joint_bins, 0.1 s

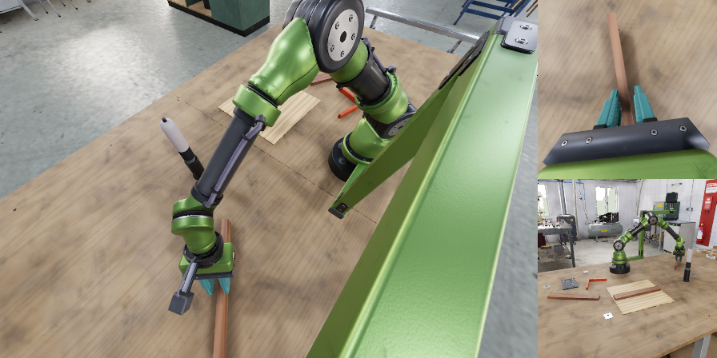R joints -55 46 23 87 4 43 96, 99 535 48, -31 35 -88, 75 66 0, 26. Camera 19 449 527, 29 -37 -88, -79 -61 0

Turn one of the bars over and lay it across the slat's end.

128 130 127 125 127 130 127 70
